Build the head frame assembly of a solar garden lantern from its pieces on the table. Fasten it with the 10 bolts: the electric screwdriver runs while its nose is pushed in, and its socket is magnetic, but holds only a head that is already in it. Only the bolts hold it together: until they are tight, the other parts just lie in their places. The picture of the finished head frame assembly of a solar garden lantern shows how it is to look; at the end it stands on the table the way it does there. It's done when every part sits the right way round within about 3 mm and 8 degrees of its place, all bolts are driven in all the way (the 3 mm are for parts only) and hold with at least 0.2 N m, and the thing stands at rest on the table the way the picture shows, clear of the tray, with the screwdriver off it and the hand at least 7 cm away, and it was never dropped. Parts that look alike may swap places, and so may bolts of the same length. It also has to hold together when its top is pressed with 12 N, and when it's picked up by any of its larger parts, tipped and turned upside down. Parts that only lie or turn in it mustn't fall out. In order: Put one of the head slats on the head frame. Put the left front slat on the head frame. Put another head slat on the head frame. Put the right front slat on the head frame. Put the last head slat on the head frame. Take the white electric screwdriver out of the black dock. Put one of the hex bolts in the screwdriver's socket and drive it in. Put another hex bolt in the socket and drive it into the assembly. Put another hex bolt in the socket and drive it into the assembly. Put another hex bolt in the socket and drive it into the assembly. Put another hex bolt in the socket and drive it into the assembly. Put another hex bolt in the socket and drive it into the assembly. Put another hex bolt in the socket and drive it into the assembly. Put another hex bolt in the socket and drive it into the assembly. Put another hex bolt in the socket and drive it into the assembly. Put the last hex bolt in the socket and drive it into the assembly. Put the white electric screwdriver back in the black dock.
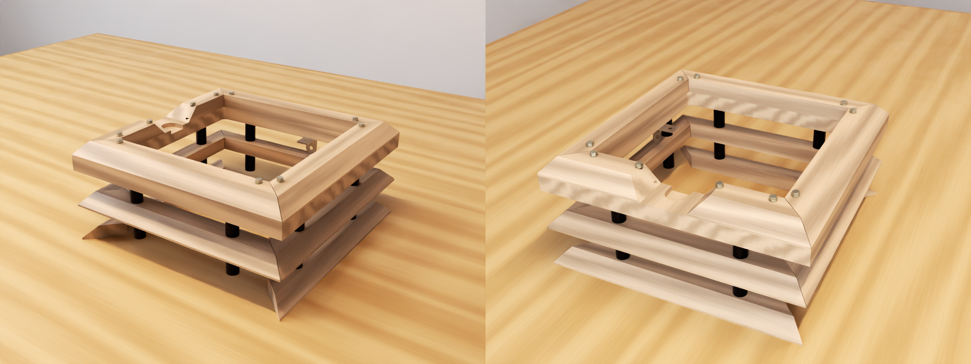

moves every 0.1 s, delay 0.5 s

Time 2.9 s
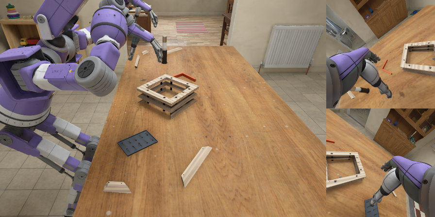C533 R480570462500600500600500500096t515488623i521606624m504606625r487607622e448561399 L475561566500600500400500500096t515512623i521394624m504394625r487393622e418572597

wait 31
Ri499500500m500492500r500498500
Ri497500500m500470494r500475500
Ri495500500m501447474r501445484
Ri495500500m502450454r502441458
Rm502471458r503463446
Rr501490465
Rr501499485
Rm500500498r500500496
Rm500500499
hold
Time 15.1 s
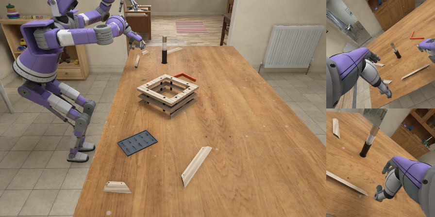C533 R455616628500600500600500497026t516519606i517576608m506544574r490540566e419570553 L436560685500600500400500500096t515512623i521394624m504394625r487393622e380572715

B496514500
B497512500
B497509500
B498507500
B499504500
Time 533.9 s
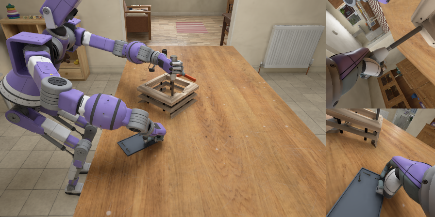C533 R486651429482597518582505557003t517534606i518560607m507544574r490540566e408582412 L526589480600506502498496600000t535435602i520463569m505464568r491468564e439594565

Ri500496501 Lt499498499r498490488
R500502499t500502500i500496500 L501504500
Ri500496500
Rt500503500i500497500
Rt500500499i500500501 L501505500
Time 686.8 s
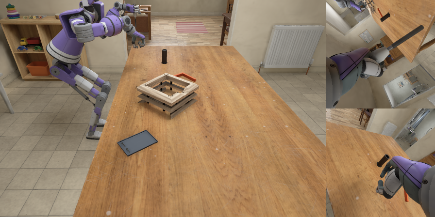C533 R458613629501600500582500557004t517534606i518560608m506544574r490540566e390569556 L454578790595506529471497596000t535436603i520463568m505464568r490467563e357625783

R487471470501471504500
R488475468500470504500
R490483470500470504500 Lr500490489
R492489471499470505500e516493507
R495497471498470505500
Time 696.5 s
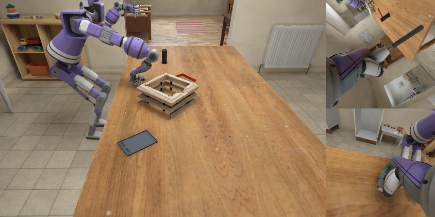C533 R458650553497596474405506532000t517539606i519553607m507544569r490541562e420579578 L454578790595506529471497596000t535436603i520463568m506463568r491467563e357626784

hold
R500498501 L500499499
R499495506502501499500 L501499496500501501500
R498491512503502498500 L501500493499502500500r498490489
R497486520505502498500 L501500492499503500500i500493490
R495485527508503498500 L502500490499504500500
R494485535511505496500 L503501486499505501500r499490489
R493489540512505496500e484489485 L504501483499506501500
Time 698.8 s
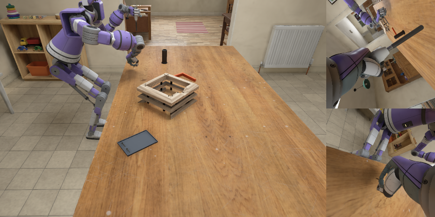C533 R450642619526593525420507559000t517539606i519553607m507544569r490540562e398574560 L459580757599507491509504600000t535436603i520463568m505463568r491467563e365627781

R491502546510505491500 L505502475498508501500i501493491
R492502545510505491500 L505501475499509501500
R493501541509505491500e515503510 L505501475499509501500
R494501535508505492500 L506501476498509501500
R495501529506504494500 L507501476498509501500
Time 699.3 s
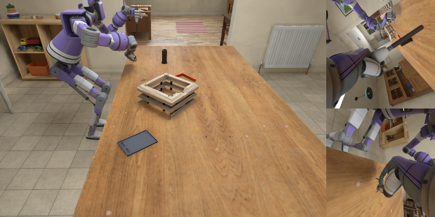C533 R446642647545580540428506569000t517539606i519553607m507544569r490540562e399577561 L462581741596506473526507596000t535436603i520463568m506463568r491467563e372627781

R495502524505503495500 L506501475499509501500
R495502521504502495500e515498513 L505502474499509501500i500493490
R494501520504501496500 L505502475499508501500
R495501518504501497500 L505501476499508501500
R497502516504502496500 L505501475499508501500
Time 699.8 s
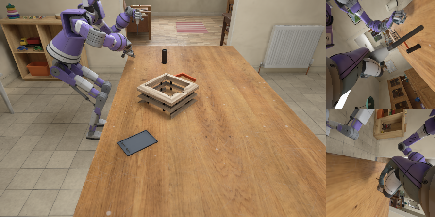C533 R444642668560566545436506576000t517539606i519553607m507544569r490540562e407577566 L465582727591506458541510591000t535436603i520463568m506463568r491467563e380628778

R497501517504503496500 L506501475498509501500
R496501519503503495500 L505500477499508502500
R496501522504503494500i500499500 L504500479499507502500
R495501527505503493500 L504500480499507501500
R495501530505503493500 L504501483499506501500i501493491
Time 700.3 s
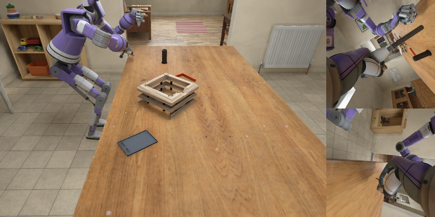C533 R442642678565559548438505578000t517539606i519553607m507544569r490540562e410586570 L467583714584506446553512584000t535436603i520463568m505463568r491467563e389628772

R494502531506504493500 L503500486500505501500e509497496
R495502527505504493500 L502500490500503501500
R496501520503503495500 L501500493500503501500
R497501514502501497500 L501500494
L501500496
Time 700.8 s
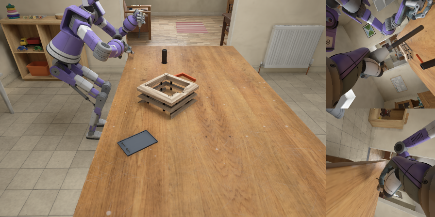C533 R440643691574548548443505582000t517539606i519552607m507544569r490540562e408608577 L469583701575505434565516574000t535436603i520463568m505463568r491467563e397628766

R499500502501500499500 Li502493490
Lr498490489
R500500500
hold
hold
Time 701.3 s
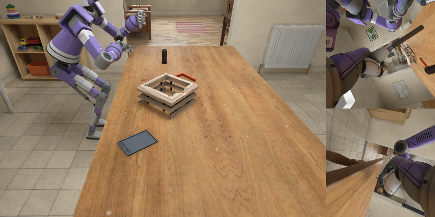C533 R439643701579540547447505585000t517539606i519552607m507544569r490540562e405621585 L470584697572505430568516571000t535436603i520462568m505463568r491467563e399627764

Lr499490489
B500499500
Li501493491 B500497500
L500499500501500500500 B501494500
B502490500
B502487500
Lr500490489 B502485500
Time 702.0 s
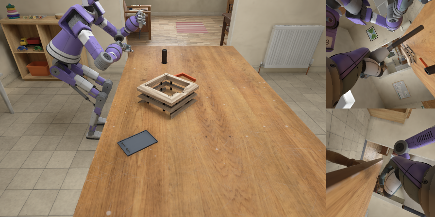C533 R439643701579539547447504585000t517539606i519552607m507544569r490540562e404621585 L470584697572505430568516571000t535436603i520463568m505463568r490467563e399627764

B502483500
B503480500
B504477499
B504475499
Li500493490 B504473500
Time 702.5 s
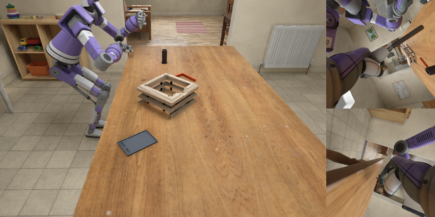C533 R440643696579539547447504585000t517539606i519552607m507544569r490540562e405621580 L471584693572505430568516571000t535436603i520463568m505463568r490467563e400627759

B504471500
B505469500
B505466499
Lr499490489 B505465499
B505464500
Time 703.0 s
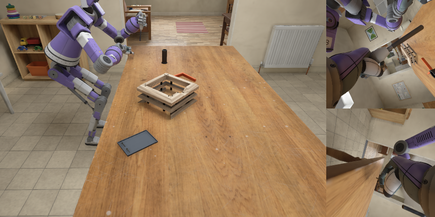C533 R442643684579539547448504585000t517539606i519552607m507544569r490540562e407621567 L473584681571505430568516571000t535436603i520463568m506463568r491467563e403627747

B506462500
Li501493491 B506461500
B506461499
B506461499
B506461499
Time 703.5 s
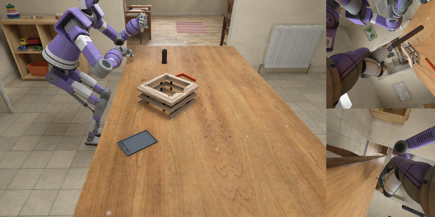C533 R444643667579539547448504585000t517539606i519552607m507544569r490540562e410621549 L476583663571505430568516571000t535436603i520463568m505463568r491467563e405627729

B506460500
B506459500
Lm499491490 B506459500
Li502493490 B506460499
B506460499
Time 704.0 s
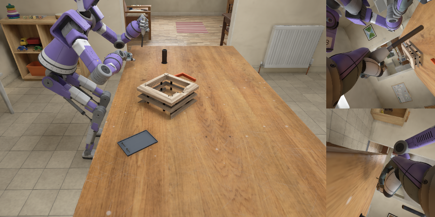C533 R448643644579539547448504585000t517539606i519552607m507544569r490540562e413621528 L479583640571505430569516571000t535436603i520462568m505463568r491467563e409627708

B505461500
B505463500
Lm500491490 B505464500
B506465499
B505467499
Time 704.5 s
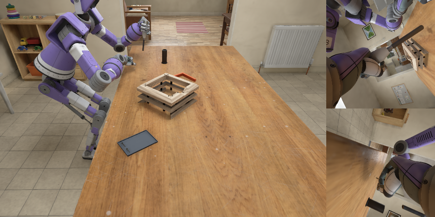C533 R452643622580539547448504585000t517539606i519552607m507544569r490540562e416621506 L483584618571505430569516571000t535436603i520463568m505464567r491467563e413627686

B505468500
Li501493491m500491491 B504471500
Lr498490490 B504473500
B504475499
B504477500
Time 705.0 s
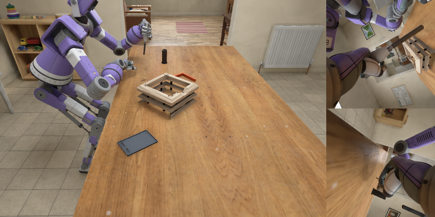C533 R455643602580539546448504585000t517539606i519552607m507544569r490540562e419621487 L486584599571505430569516571000t535436603i520463568m505464567r491467563e416627666

B503479500
Lr499490489 B502481500
Lm501491491 B502484499
B502487500
B502490500
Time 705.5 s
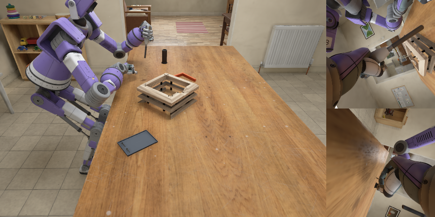C533 R456643589580539546448504585000t517539606i519552607m507544569r490540562e421621473 L488583585571505430569516571000t535436603i520463568m505463568r490467563e418627652

Li500493490 B501493500
Lr500490489
hold
Lm500491490
hold
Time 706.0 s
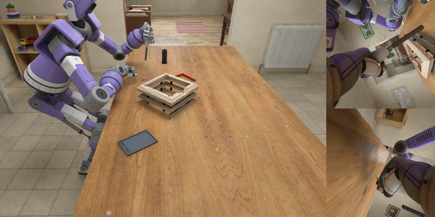C533 R458643581580539546448504585000t517539606i519552607m507544569r490540562e422621465 L489584577571505430569516571000t535436603i520463568m506463568r490467563e419627644

hold
hold
Li501493490r499490489
hold
Lm499491491
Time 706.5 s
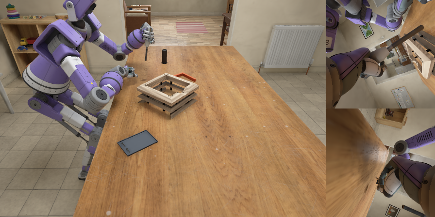C533 R458643580580539546448504585000t517539606i519552607m507544569r490540562e422621464 L489583576571505430569516571000t535436603i520462568m506463568r491467563e419627644

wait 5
Li502493491m500491490
hold
R502500501 L500501501
R508499502 L501504503
R515499503 L501510507
R521499505 L501516510
R524500506500499500500 L501521511i501493490m501491490r499490488
R524501505 L501524510
R521502504 L501525506501499501500
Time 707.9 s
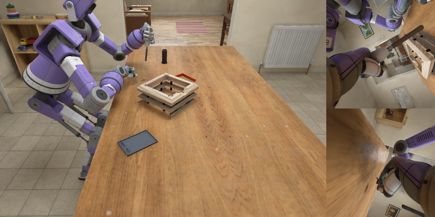C533 R459643580580539546448504585000t517539606i519552607m507544569r490540562e423621465 L489584576571505430569516571000t535436603i520462568m505463568r491467563e419628644

R516504502 L500521500
R510505501 L499516497
R504505500 L499511496
R501504500 L500507497m500491491
L500503499
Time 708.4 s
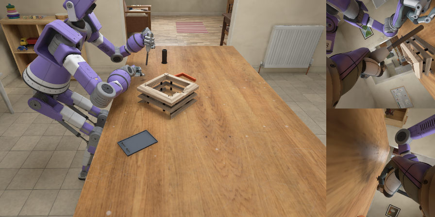C533 R471643582579539547447504585000t517539606i519552607m507544569r490540562e431615468 L490596581571505430569516571000t535436603i520463568m506464567r491467563e413632643

Li500492491
hold
Lm499491491
Lr499490489
hold
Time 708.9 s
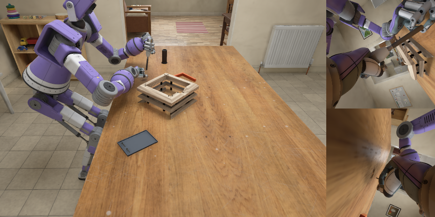C533 R474645583579539547447504585000t517539606i519552607m507544569r490540562e432615469 L490601580572506430568516571000t535436603i520463568m506464567r491467563e411634642

hold
Li501493490
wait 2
Lm500491491
Li502493490
R499502500 L500501499
R497505499 L499503498
R497506499 L499506497m501491491
R498505499 L499508497
R500504500 L500510497
R500503499 L499509496
R499502499 L499508496
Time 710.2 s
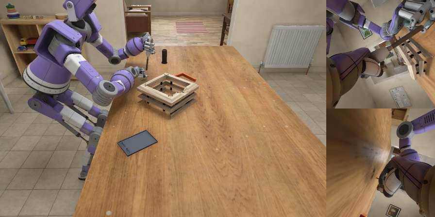C533 R473646582579539547447504585000t517539606i519552607m507544569r490540562e431615469 L490602579572506430568516571000t535436603i520463568m505464568r491467563e410634642

R499502499 L499505497
L500503498
L500501499i501492491m500491491
hold
hold
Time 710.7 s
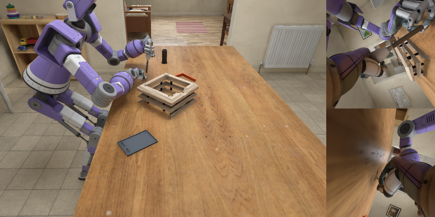C533 R473648582579539547447504585000t517539606i519552607m507544569r490540562e430616468 L489607577572506430568516571000t535436603i520463568m506464568r491467563e408636640

Lm499491491
hold
Li500493490
hold
hold
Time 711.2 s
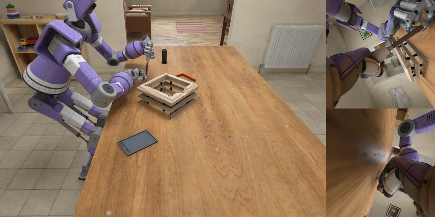C533 R473649582579539547447504585000t517539606i519552607m507544569r490540562e430617468 L489608577572506430568516571000t535436603i520462568m506463568r491467563e408636639

hold
Lr499490490
Rt500502499i500498499
Rt501504498i501496498m500500499r500501499 Li501493490
Rm500500497r500500497
Rr500500497 Lm501491491
Rm500500497r500501497 Lr499490489
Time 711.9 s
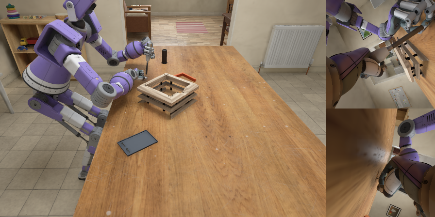C533 R473649582579539547447504585000t517539606i519552607m507544569r490540562e430617468 L489608577572506430568516571000t535436603i519462568m505463568r491467563e408636640

Rm500500497r500501498
Rr500501498
Rm500501498r500501498 Li502493491
hold
Rm500501499
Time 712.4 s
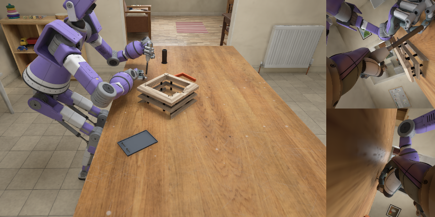C533 R473648582579539547447504585000t517539606i520552607m507544566r490541559e430617468 L489608577572506430568516571000t535436603i520462568m506463568r491467563e408636640

hold
hold
hold
Li501493490m499491490
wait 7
Li500493490m500491491
hold
hold
hold
hold
hold
Li501493490
Lm501491490
L499501499
L498503497
L498504496r500490488
L499505497
L500505499
L500504500i502493491
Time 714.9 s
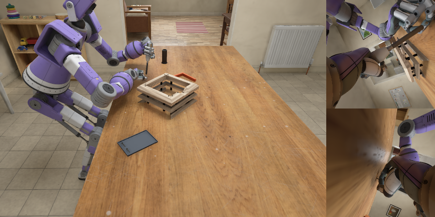C533 R473649582579539547447504585000t517539606i520552607m507545563r490543556e430617468 L489608577572506430568516571000t535436603i520462568m506463568r491467563e408637639

L500503500r499490489
L500502500m500491491
L500503499
L500505498
Rt501504498 L500506498
